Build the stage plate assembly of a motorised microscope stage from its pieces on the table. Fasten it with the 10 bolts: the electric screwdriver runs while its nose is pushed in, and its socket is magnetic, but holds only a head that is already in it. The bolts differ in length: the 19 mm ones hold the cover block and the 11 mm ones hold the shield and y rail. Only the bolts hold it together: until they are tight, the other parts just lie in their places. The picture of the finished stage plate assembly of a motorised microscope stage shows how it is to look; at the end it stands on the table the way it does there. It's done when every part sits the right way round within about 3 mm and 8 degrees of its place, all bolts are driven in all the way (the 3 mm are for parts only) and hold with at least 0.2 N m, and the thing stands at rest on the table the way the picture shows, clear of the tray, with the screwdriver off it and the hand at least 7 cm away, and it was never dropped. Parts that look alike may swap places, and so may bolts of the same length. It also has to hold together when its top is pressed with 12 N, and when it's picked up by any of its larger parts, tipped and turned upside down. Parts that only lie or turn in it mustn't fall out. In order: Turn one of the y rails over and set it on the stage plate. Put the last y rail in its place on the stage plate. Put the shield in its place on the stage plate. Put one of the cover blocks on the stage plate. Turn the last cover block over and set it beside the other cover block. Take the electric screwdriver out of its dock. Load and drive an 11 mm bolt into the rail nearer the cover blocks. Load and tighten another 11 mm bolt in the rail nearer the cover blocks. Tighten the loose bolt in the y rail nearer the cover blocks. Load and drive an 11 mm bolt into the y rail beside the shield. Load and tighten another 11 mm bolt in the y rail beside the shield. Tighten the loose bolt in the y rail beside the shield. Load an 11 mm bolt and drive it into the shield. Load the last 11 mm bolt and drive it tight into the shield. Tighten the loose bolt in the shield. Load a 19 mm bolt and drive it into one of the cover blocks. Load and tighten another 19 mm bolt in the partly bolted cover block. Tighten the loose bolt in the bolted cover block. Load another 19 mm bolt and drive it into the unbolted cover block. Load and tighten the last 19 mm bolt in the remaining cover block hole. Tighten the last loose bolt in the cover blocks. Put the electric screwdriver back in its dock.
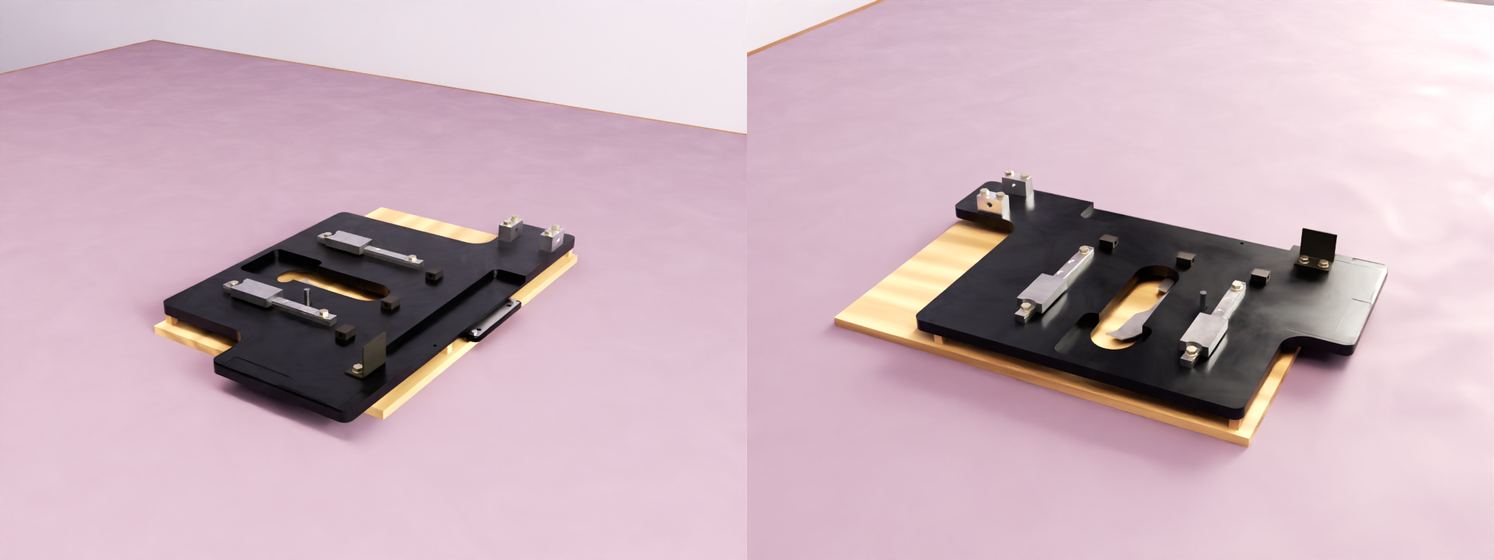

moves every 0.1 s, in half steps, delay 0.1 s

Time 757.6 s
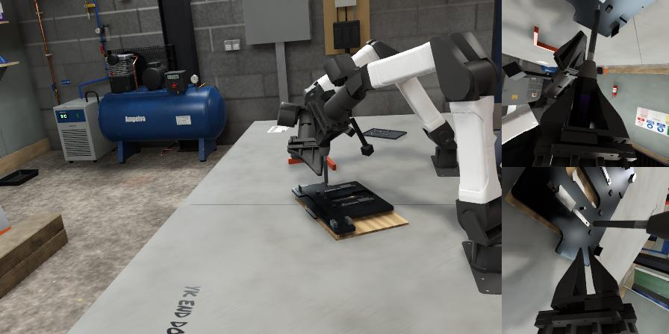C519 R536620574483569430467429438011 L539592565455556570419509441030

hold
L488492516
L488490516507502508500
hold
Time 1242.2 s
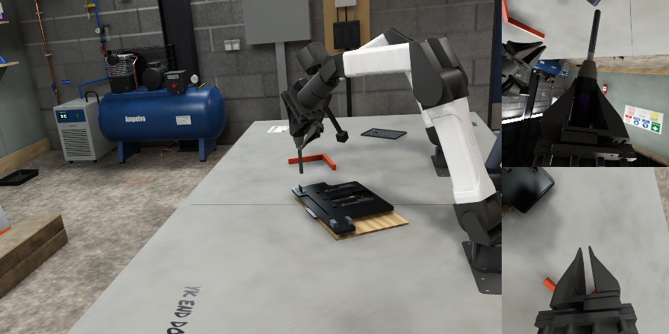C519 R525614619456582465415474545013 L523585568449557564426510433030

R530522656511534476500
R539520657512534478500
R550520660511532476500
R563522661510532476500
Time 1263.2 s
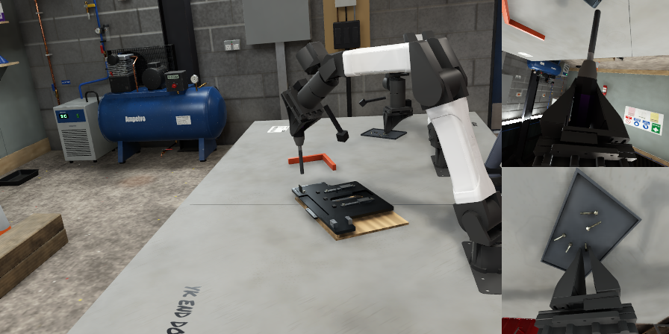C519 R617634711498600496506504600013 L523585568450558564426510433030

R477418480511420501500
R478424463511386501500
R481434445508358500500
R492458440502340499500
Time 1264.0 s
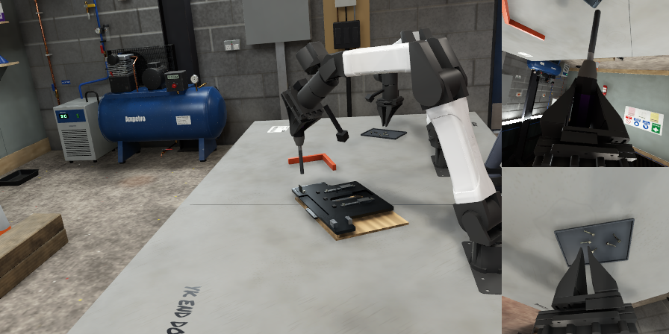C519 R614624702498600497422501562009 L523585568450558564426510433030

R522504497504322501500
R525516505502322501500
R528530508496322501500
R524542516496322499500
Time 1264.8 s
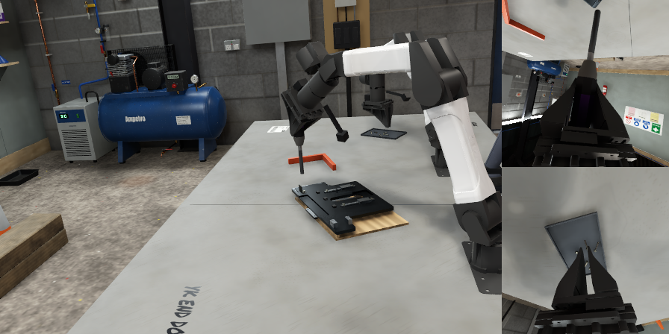C519 R617627702499600497431498428009 L523585568450558564426510433030

R498548540498370501500
R494542537498390499500
R493538531498408499500
R490534524498428499500
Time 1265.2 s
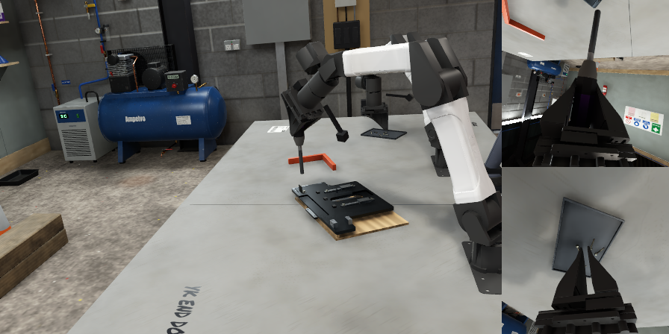C519 R616630707499600498479497402009 L523585568450558564426510433030

R490532516498446499500
R492530509498462499500
hold
hold
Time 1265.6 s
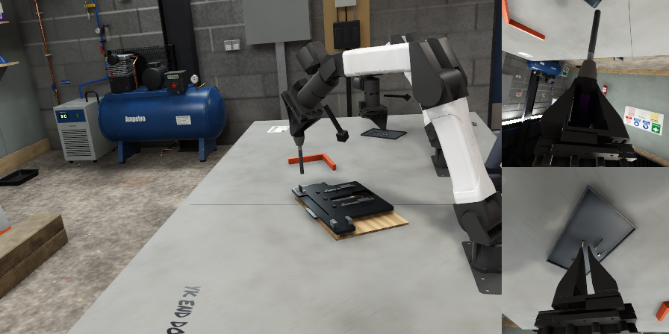C519 R615631709499600498502498400009 L523585568450558564426510433030

hold
R498522499
hold
hold
hold
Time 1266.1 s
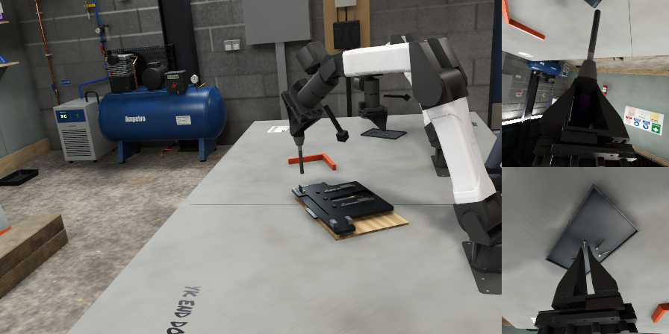C519 R615632710499600498506498400009 L523585568450558564426510433030

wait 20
R499520498497500497500
R504514499497510497500
R507512502497518497500
R507514502497524497500
R506514505497528497500
R503512503497528497500
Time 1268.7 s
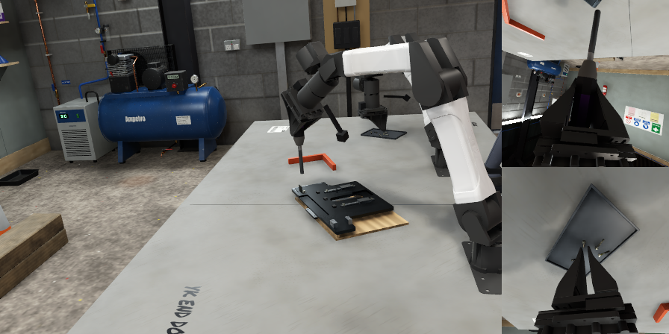C519 R615632710499600498502498400009 L523585568450558564426510433030

R503512503497530497500
R504512501497530497500
R506512500497530497500
R508514500497530497500
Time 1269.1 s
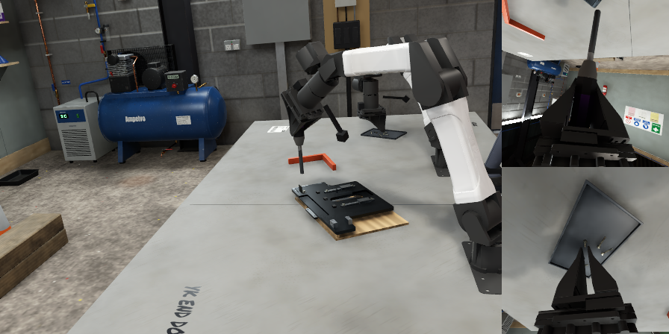C519 R615633710499600498491498400009 L523585568450558564426510433030

R510514499497530497500
R511512501496532495500
R511512503498532494500
R509512503498530494500
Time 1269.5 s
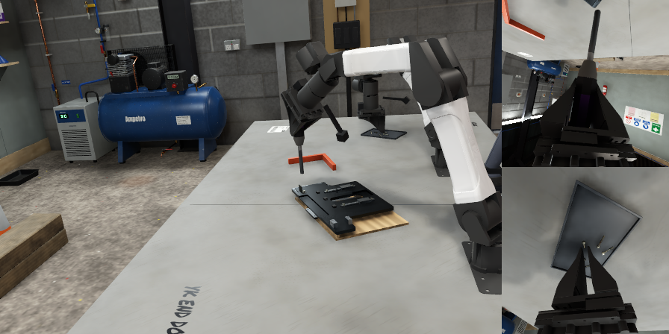C519 R615633710499600498480498402009 L523585568450558564426510433030

R509512502496528495500
R509512502496524495500
R509512502496520495500
R508512500497518497500
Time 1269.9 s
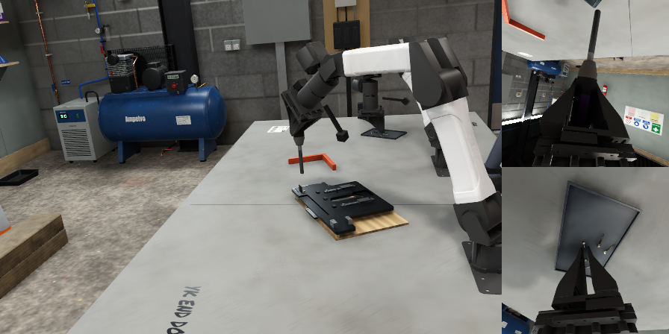C519 R615634711499600499470498405009 L523585568450558564426510433030

hold
R508510500497512497500
R508512500497512497500
hold
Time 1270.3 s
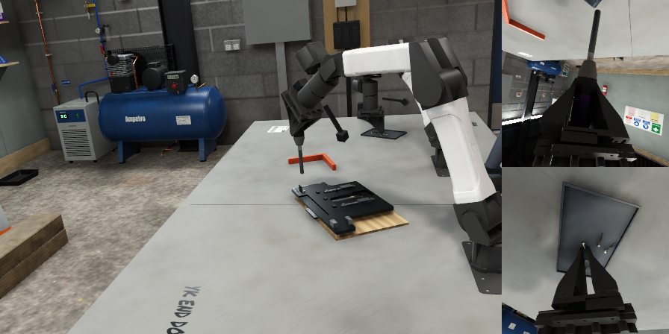C519 R614634711499600498465498406009 L523585568450558564426510433030

hold
hold
hold
hold
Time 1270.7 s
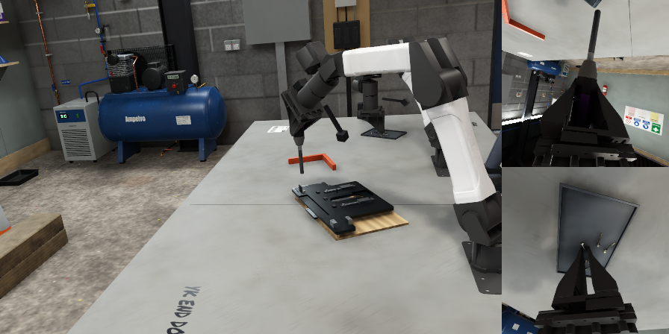C519 R614634710499600498463498407009 L523585568450558564426510433030

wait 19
R506518500495502497500
R503524497493500498500
R503526495
R503528495493500498497
hold
R503528497493500498497
hold
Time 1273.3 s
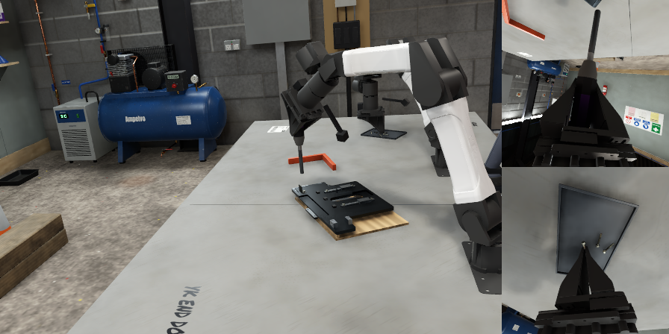C519 R614634710499600498463498407003 L523585568450558564426510433030

hold
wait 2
R503528497493500498505
hold
hold
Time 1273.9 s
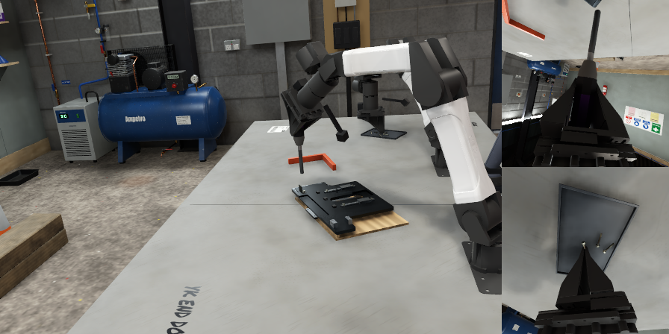C519 R614634710499600498463498407002 L523584568450558564426510433030

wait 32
R501510498498500499500 L496456516513502509500
R498464501504498501500 L510426520524498511500
R487424498507502504500 L529392527536494514500
R468398485507510510500 L553364536548490515500
R445382464505522517500 L578334545560488513500
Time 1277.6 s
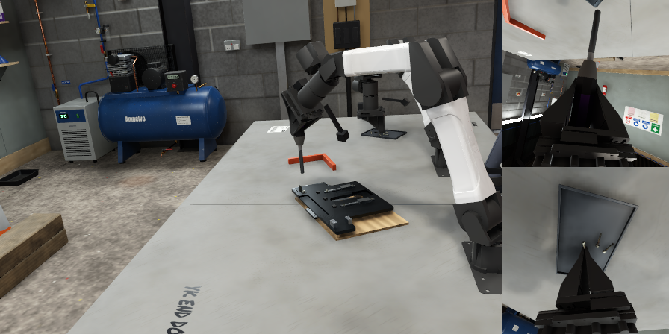C519 R614633710500600497463498407002 L524584569449557565427511433030

R419386439503538524500 L599308552572488512500
R398400410498548528500 L605292552582486509500
R383418389490556530500 L604294542587486505500
R382434373482562530500 L600304528587486499500
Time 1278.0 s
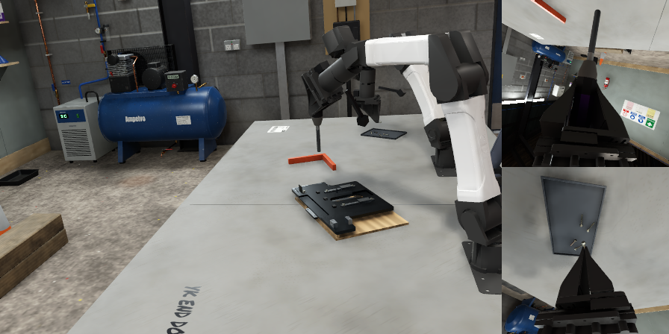C519 R605620705491600502452498412002 L539570575448544573428523435030

R386444359475564528500 L596316519588486492500
R392444357471566528500 L591322510586488489500
R398438357468568526500 L585328504584490487500
R403432360468568526500 L575346505579492486500
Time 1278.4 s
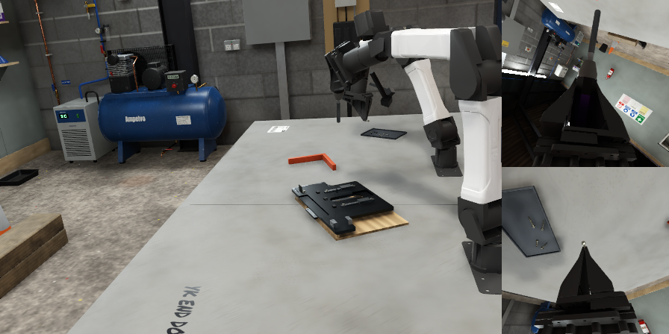C519 R590614688480598496434484427002 L554555579448526581431543442030

R410430360464568526500 L561388521567492486500
R417432358461566522500 L543430537555492488500
R421434355456566522500 L525460542
R426436351453564518500 L512476540
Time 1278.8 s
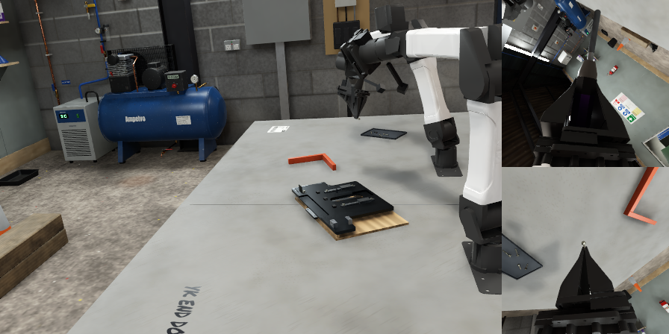C519 R579607670470595490420469449002 L564547582448514585435558451030

R432438349449564517500 L500478535
R437436352446564516500 L494474529525494499500
R442432355443564513500
R447426357438564510500 L496458514
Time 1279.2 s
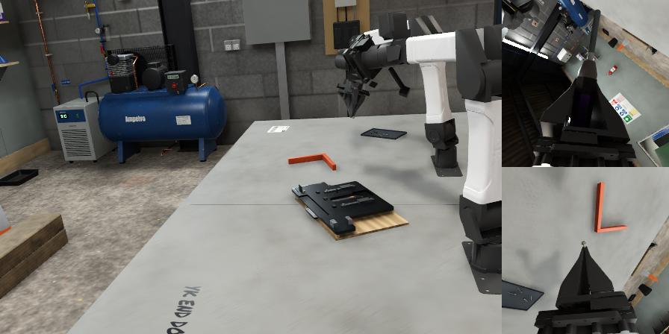C519 R572600649461590479413457478002 L565551585448512584437561452030

R453424359435562505500
R465426362432560502500
R475428368430556498500
R484434377431550494500
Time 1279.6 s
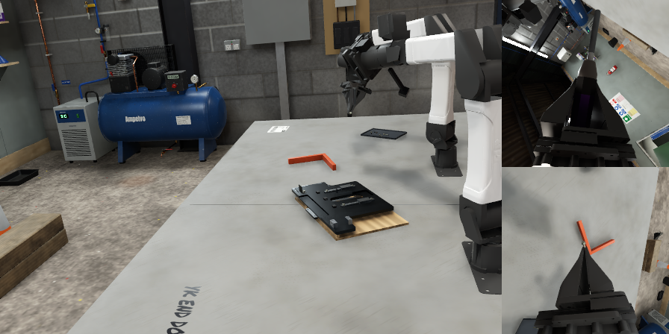C519 R567592630453582468412454511002 L565550586447512584437562452030

R490440392434546491500 L498458509
R493450408438538489500
R498460423447532489500
R499468440455526490500
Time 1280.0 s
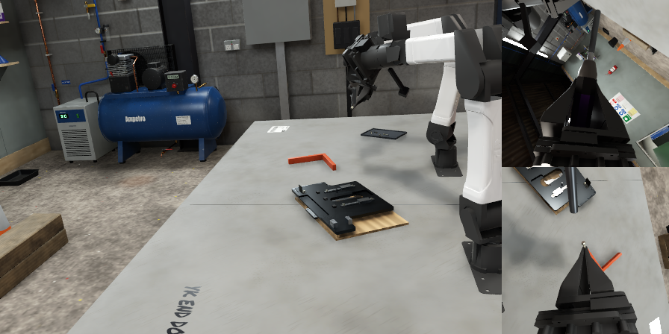C519 R567585615450574456414464537002 L565550586447512584437562453030

R498474452465520494500
R498478465474514497500
hold
R497488484488506502500
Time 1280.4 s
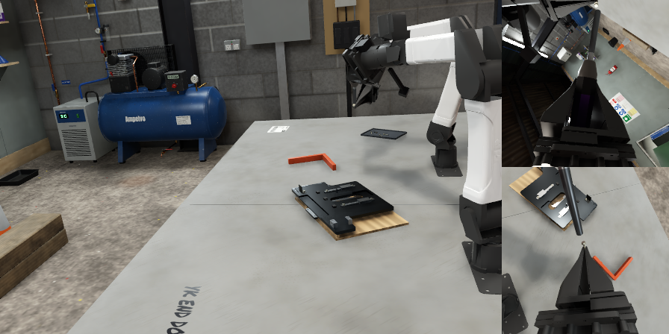C519 R567582609449570450417474549002 L565550586447512584437562453030

hold
hold
hold
hold
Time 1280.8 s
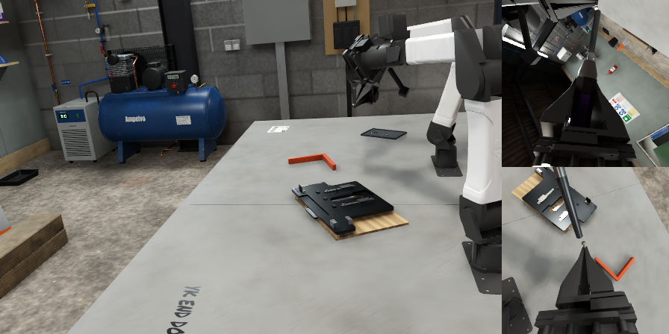C519 R567582608449569449418477552002 L565550586447512584437562452030

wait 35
L497444511524496503500
L494428514528496504500
L495420518530496503500
L496418520
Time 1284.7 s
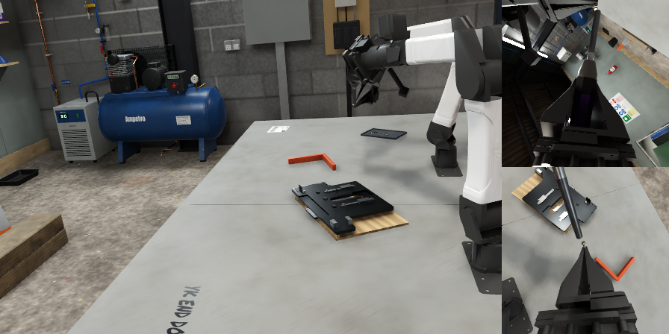C519 R567582608449569449418477552002 L565551586447512584438562452030

L498418520530498503500
hold
hold
hold
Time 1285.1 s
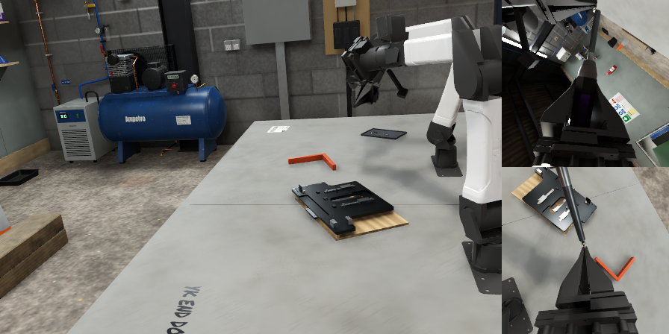C519 R567582608449569449418477552002 L565552587447512584438562452030

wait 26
R496496493496500501500
R494502495495500497500
R493506496494500495500
R492508494494498495500
hold
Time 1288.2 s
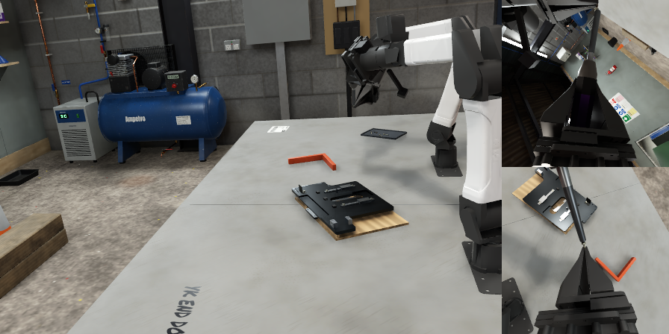C519 R567582608449569449418477552002 L565551587447512584438562452030

hold
R495504497
R495502497
hold
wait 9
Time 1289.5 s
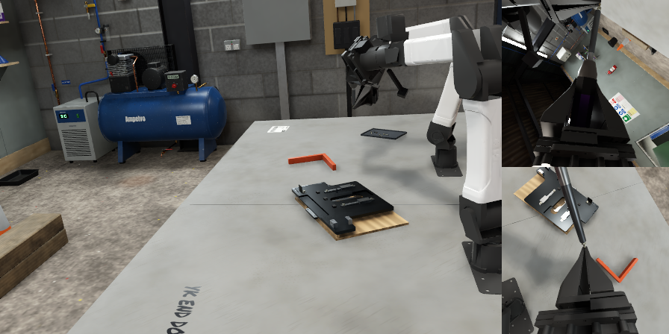C519 R567583608450569448417479552002 L565551587447512584438562452030

hold
hold
hold
hold
hold
hold
hold
hold
hold
hold
hold
hold
hold
hold
hold
hold
R496500499
R498494501497500505500
R498490501498500507500
hold
R500490500498498507500
hold
hold
hold
R499492498
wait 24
R498490501
R498490501498498507500
hold
hold
hold
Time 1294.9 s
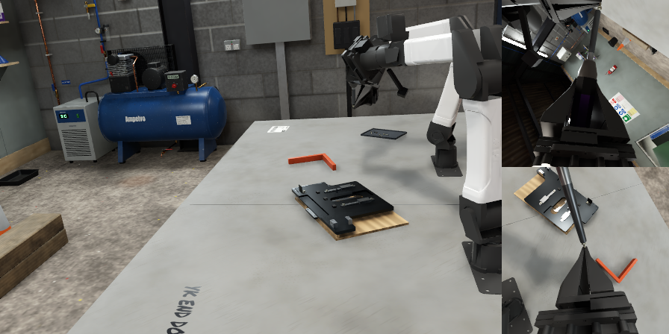C519 R567582608449569448417478551002 L565551587447511584438562452030

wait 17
L500418508530498503500
hold
hold
hold
hold
hold
hold
L500420508
hold
hold
R496490501497502505500
R495490504495504504500
hold
hold
hold
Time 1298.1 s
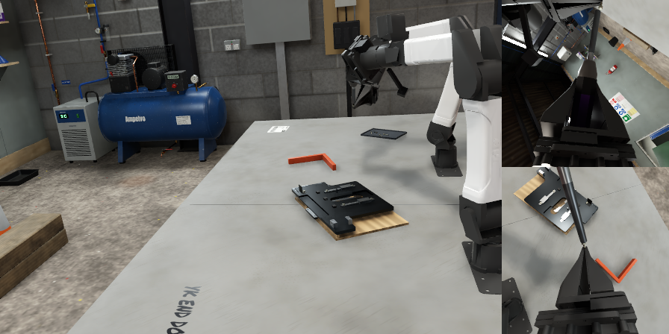C519 R567582608449569448417478552002 L565550587447511584438562453030

hold
hold
R497490503
hold
hold
R496490501495502504500
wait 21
R496490501
R498488501498500507500
R499488502498498509500
hold
hold
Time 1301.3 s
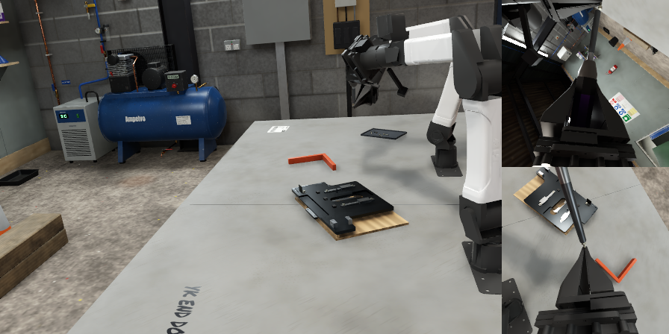C519 R566582609449568448418478552002 L565550587447511584438562453030

R498488501
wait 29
R499486496496498507500 L499422504
R498480492494498508500 L500424500526500505500
R498476488492496509500 L501426498525500505500
